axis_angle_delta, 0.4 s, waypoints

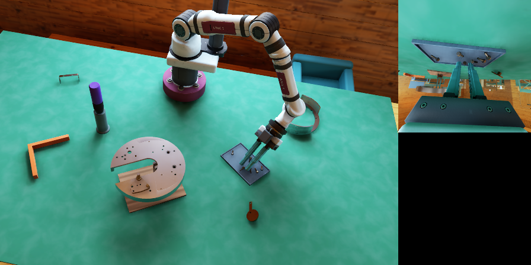R 335 279 21, 57 -48 -67, 64 77 0, 16. Camera 1067 175 1042, -63 -6 -77, -18 98 7

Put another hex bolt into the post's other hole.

position: 0.4 -0.3 -0.5; rotation: 0.62 -0.05 0.78 0.1
